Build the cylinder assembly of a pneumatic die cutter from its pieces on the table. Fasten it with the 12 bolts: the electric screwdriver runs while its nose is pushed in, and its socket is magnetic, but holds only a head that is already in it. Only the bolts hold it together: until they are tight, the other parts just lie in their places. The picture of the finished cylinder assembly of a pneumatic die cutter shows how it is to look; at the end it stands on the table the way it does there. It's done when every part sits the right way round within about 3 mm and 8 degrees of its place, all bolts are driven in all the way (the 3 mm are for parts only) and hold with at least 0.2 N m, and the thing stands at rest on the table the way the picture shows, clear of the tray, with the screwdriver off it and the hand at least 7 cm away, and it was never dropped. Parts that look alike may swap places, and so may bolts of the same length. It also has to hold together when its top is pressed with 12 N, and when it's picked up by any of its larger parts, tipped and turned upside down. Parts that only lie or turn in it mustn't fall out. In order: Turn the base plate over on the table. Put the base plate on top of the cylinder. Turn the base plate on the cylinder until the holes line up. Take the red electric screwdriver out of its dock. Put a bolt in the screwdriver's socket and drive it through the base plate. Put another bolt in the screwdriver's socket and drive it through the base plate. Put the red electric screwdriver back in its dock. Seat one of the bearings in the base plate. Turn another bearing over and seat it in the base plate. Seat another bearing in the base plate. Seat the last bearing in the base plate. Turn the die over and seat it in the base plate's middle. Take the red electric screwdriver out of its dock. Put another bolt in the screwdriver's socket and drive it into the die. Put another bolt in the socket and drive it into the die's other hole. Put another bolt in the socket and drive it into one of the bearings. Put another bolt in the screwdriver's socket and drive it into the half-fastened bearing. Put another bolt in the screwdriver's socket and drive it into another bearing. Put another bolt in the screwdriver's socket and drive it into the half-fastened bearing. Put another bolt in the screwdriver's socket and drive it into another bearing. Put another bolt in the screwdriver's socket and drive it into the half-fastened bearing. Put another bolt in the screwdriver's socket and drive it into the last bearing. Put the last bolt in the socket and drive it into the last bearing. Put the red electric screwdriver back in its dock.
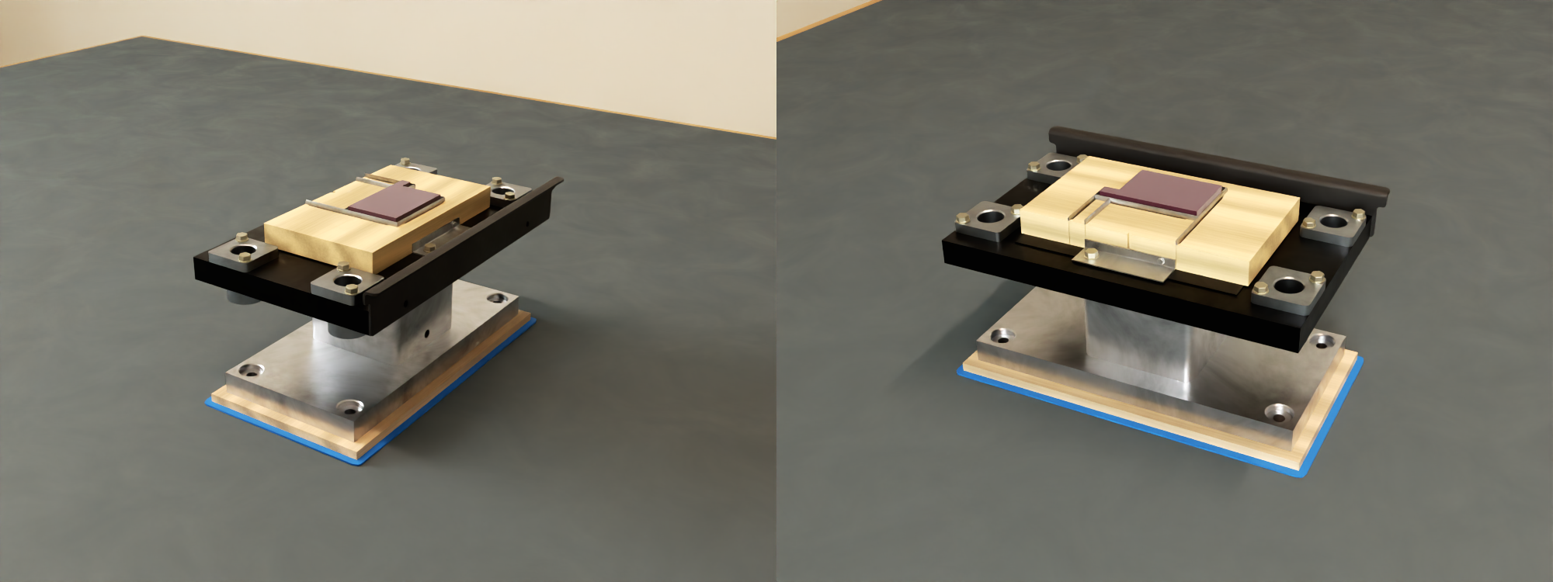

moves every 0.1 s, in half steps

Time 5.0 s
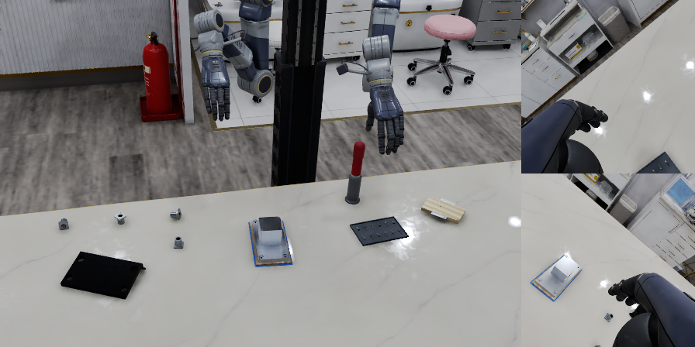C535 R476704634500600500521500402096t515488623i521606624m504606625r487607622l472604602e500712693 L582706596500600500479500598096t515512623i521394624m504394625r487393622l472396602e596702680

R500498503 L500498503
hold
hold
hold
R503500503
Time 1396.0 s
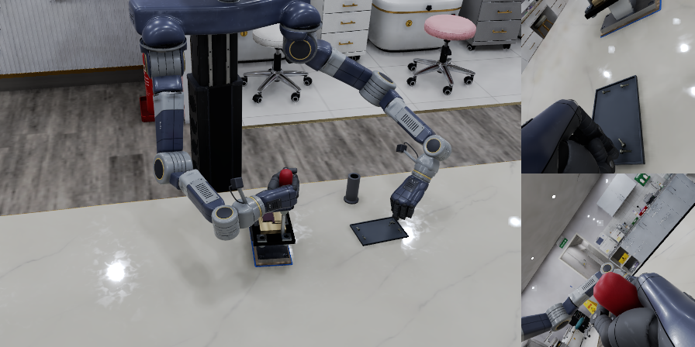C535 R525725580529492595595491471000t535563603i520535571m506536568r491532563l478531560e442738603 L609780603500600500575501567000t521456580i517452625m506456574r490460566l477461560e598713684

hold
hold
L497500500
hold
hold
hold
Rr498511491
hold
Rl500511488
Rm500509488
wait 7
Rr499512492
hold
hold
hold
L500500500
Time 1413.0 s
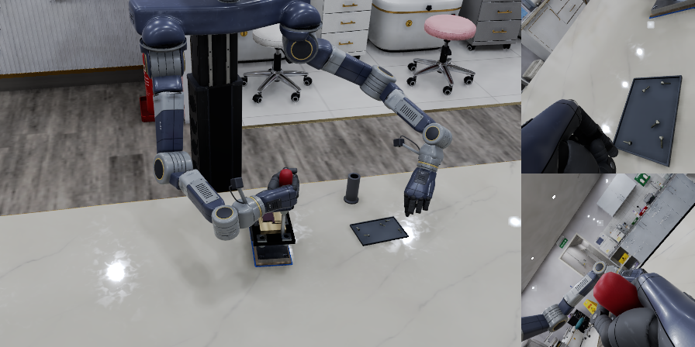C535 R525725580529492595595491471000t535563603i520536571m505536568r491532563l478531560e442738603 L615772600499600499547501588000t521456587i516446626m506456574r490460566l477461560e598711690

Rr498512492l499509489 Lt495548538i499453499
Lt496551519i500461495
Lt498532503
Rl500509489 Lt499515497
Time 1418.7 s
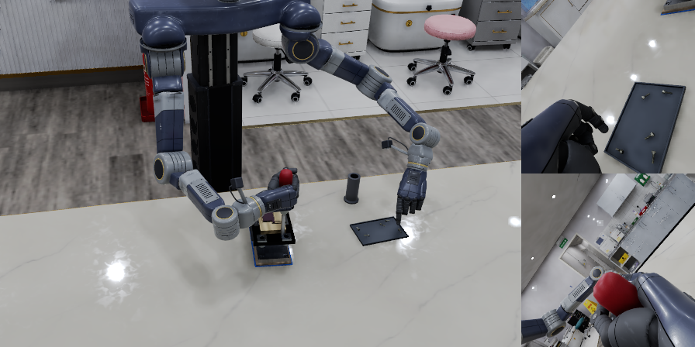C535 R525725580529492595595491471000t535563603i520536571m505536568r491532563l478531560e442738603 L609773600500600499533501594045t515495622i515414623m506456574r490460566l478461560e596714697

L445526504500466500500t501490485i501510485
L456526501499472501500t501489489i501509492e482516524
L472520500499482501500t501488495i501510498
L486516500i502512500
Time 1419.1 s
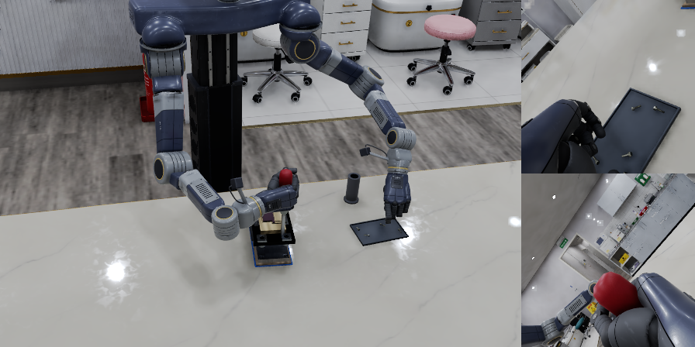C535 R525725580529492595595491471000t535563603i520536571m505536568r491532563l478531560e442738603 L600778601499600499513501599023t516480607i517428608m506456574r490460566l478461560e591717702

L496512501t501490499i501512500
Lt501494500i501510500
Lt501496500i501505500
L499500499t500495500i500503500
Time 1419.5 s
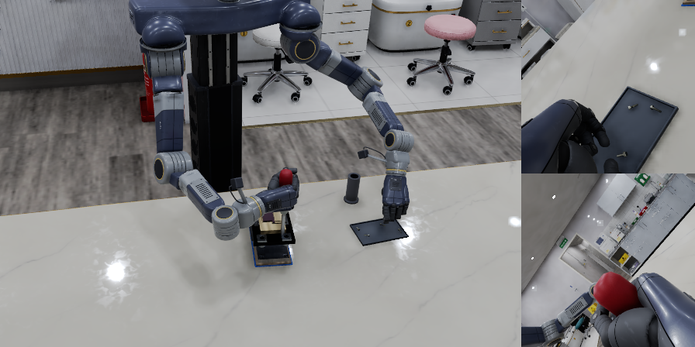C535 R525725580529492595595491471000t535563603i520536571m505536568r491532563l478531560e442738603 L599780601499600499512501599007t518470606i518440608m506457574r490460566l478461560e591718702

Rr498511492 Lt500497500
Lt500499498i501506497m500500499r500500499l501499499
Lt501497497i502508496m500500498r500500498l501499498
Rl499509489 Lt500501500i500502498m500500499r500500499
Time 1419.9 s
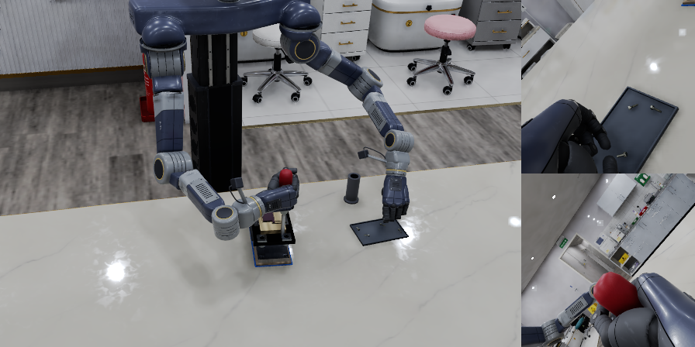C535 R525725580529492595595491471000t535563603i520536571m505536568r491532563l478531560e442738603 L599780601499600499512501599001t518467605i519446606m506457573r490460565l479461559e591718702

Lt499508503i498488502m500500501r500500501l500500501
Lt499513503i497480503m500500502
Lt499512501i498483502
hold
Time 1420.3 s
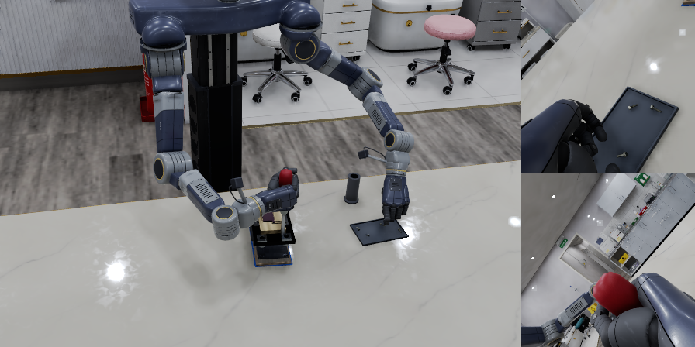C535 R525725580529492595595491471000t535563603i520536571m505536568r491532563l478531560e442738603 L599780601499600499512501599020t517478607i517429608m506457574r490460566l479461560e591718702

Rr499511491l500509489
Lt500501499
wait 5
Rl501509489
hold
hold
Rr498512492 Lt500496501i500505500
Lt501489500i501512500
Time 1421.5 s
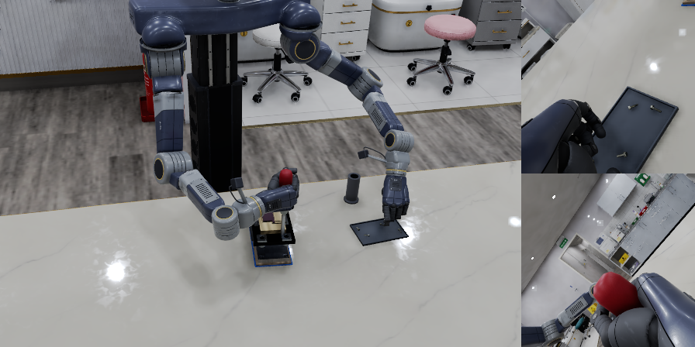C535 R525725580529492595595491471000t535563603i520536571m505536568r491532563l478531560e442738603 L599780601499600499512501599023t517480606i517427608m506457574r490460566l479461560e591718702

Li501512500
Lt500491500i501511500
Lt500495500i501506500
Rl500509489 Lt500496500
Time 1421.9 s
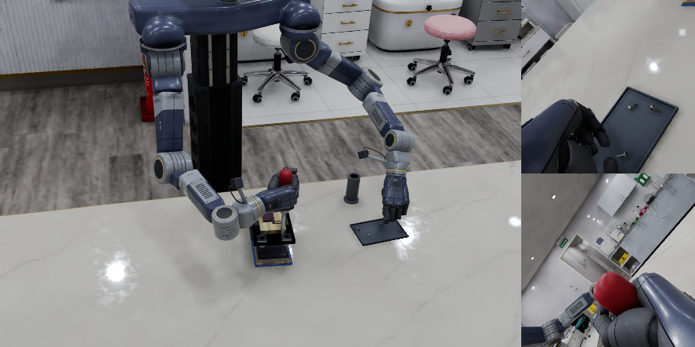C535 R525725580529492595595491471000t535563603i520536571m505536568r491532563l478531560e442738603 L599780601499600499512501599004t517468607i518441608m506457574r490460566l479461560e591718702

Lt500499500i500502499
Lt500501498i501505497m500500499r500500499l500500499
Lt501494495i502510494m500500497r500500497l500500497
Lt502488493i503513492m500500497l501500497
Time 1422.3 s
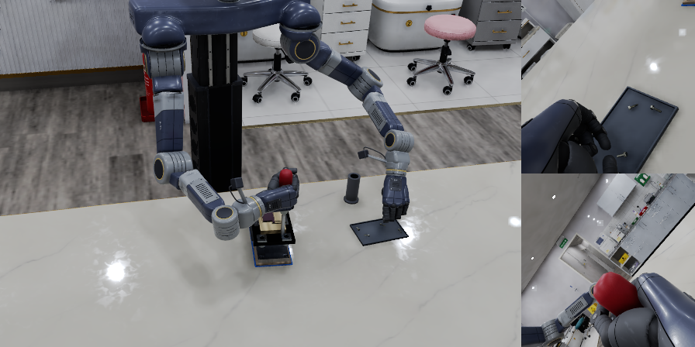C535 R525725580529492595595491471000t535563603i520536571m505536568r491532563l478531560e442738603 L599780601499600499512501599000t518466605i519446605m506457573r490459565l478461558e591718702

Lt502490495i502509495m500500497r500500497
Lt499502502i498492504m500500502r500500502l500500502
Lt499503503r500500502l500500502
Rr499511492 Lt499503503
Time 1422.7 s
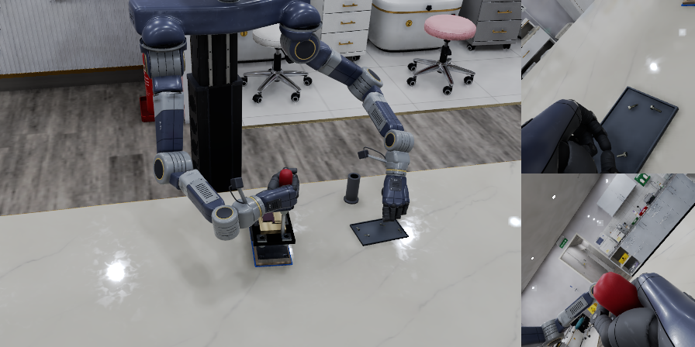C535 R525725580529492595595491471000t535563603i520536571m505536568r491532563l478531560e442738603 L599780601499600499512501599000t518463604i519445606m506457573r490460564l479461558e591718702

Lm500500502r500500502l500500501
Li500499501
hold
hold
hold
hold
Rr499511491
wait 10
Rr498512492
hold
hold
hold
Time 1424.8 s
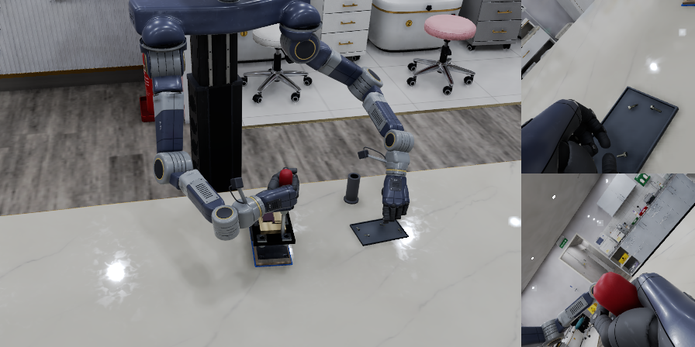C535 R525725580529492595595491471000t535563603i520536571m505536568r491532563l478531560e442738603 L599780601499600499512501599000t517464606i519442608m506457575r490460566l478461559e591718702

L499504501
L499508501
L499510499
L499510499501498499500
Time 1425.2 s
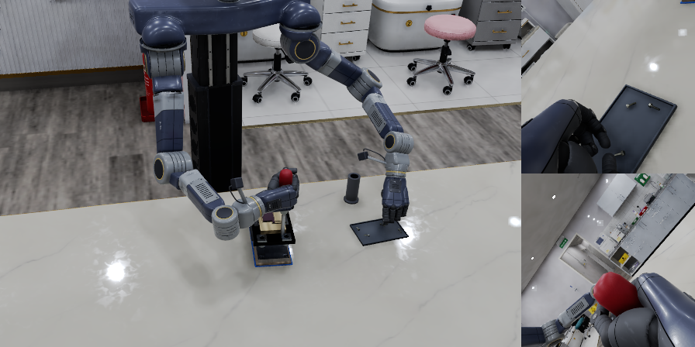C535 R525725580529492595595491471000t535563603i520536571m505536568r491532563l478531560e442738603 L599782601499600499512501599000t517464606i519442608m506457575r490460566l478461559e590719702

L499512499
L500512497
L500510497
L499510499
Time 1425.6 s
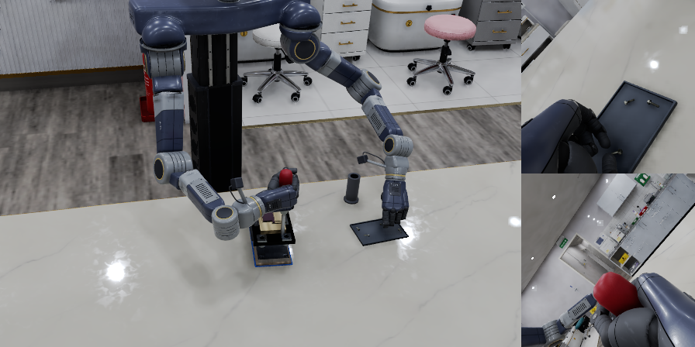C535 R525725580529492595595491471000t535563603i520536571m505536568r491532563l478531560e442738603 L600785601500600499512501599000t517464606i519442608m506457575r490460566l478461559e590720701

L497512500
L497510500
L500508500
L500508500
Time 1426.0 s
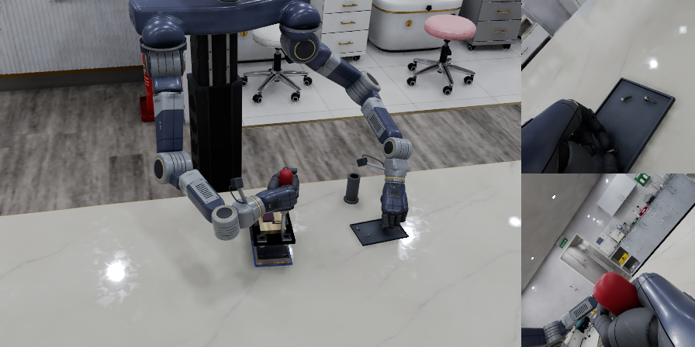C535 R525725580529492595595491471000t535563603i520536571m505536568r491532563l478531560e442738603 L600787601500600500512501599000t517464606i519442608m506457575r490460566l478461559e589721701

L499506499
Rr499511491 L499504499
L499504501
L499506501
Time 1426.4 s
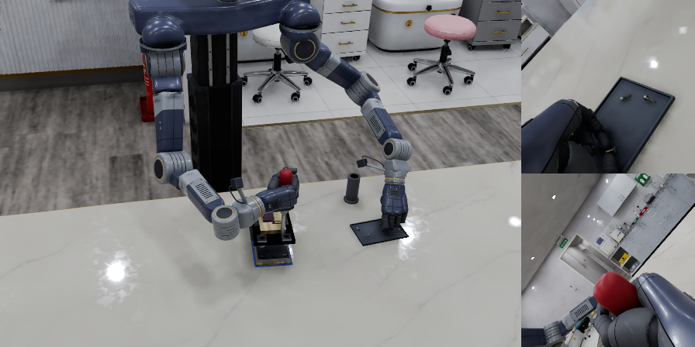C535 R525725580529492595595491471000t535563603i520536571m505536568r491532563l478531560e442738603 L600788601500600499512501599000t517464606i519442607m506457575r490460566l478461559e589721701

L499508501
Rm499509488 L500500500500500500500
Lt500500501
Rl499509490 L497500500i499499501
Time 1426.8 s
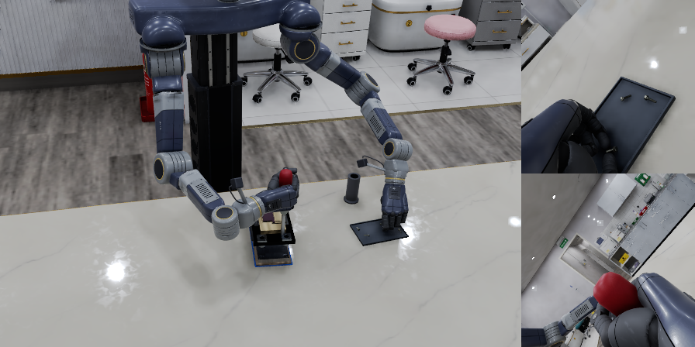C535 R525725580529492595595491471000t535563603i520536571m505536568r491532563l478531560e442738603 L600788601500600499512501599000t517464606i519442607m506457575r490460566l478461559e589722701

L497500500
Rm500509488r499512492
hold
hold
Rl500509489 Li499499501
hold
hold
hold
Rl500509489
hold
hold
hold
Rr498511491
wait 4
Rl501509488
hold
Rm500509488
hold
hold
hold
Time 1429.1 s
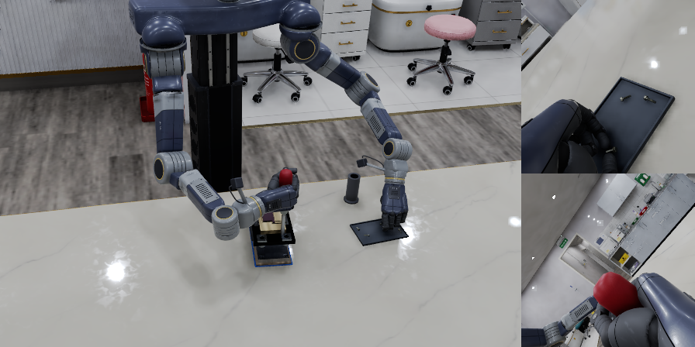C535 R525725580529492595595491471000t535563603i520536571m505536568r491532563l478531560e442738603 L600787601500600499512501599000t517464607i518442608m506457575r490460566l478461559e589722701

L497504500501500499500
L497508500t500498500i500503501
Rl500509489 Lt500496500i500505501
Rr499512492
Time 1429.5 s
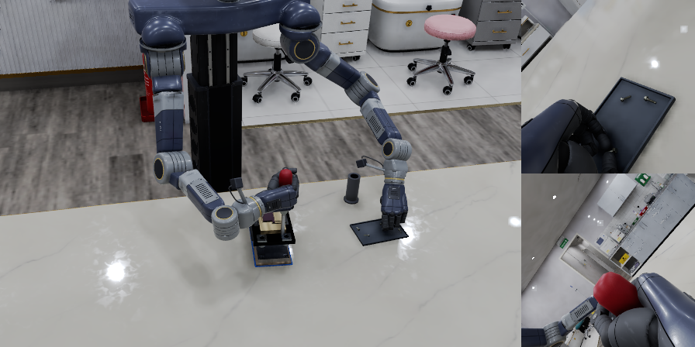C535 R525725580529492595595491471000t535563603i520536571m505536568r491532563l478531560e442738603 L600787600500600499511501599000t517462607i519445608m506457575r490460566l478461559e589722701

Lt500496500i501505500
Lt500496500
Lt500499500i500500501
Lt500499498i500502499m500500499r500500499
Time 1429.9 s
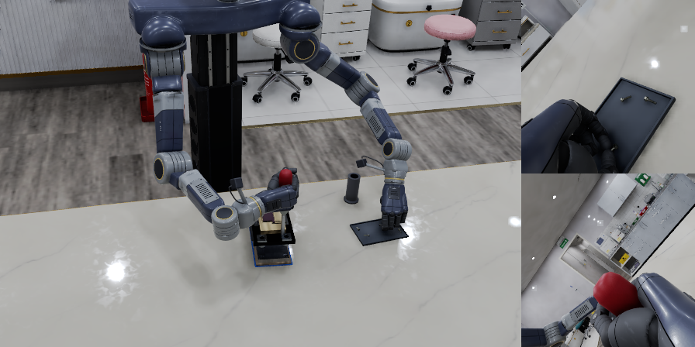C535 R525725580529492595595491471000t535563603i520536571m505536568r491532563l478531560e442738603 L600787600500600499511501599000t517460607i519447608m506457575r490460566l478461559e589722700

Lt501497497i501504498m500500497r500500497l500500498
Lt501496497i501505497l501500497
L497506503m500500497r500500497
L497504503i500504498m500500497r500500497l501499497
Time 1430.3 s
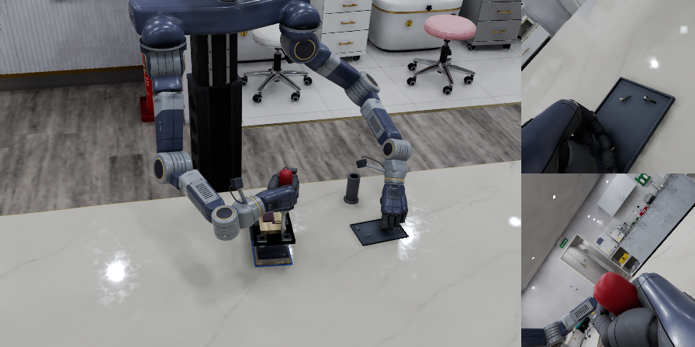C535 R525725580529492595595491471000t535563603i520536571m505536568r491532563l478531560e442738603 L600788601500600499511501599000t518460606i519447607m507457571r490460563l479461556e589722700

L497500503m500500497
L496498501m500500497r500500497l500500498
L497492500m500500497r500500497l500500498
L500488500m500500497l500500498
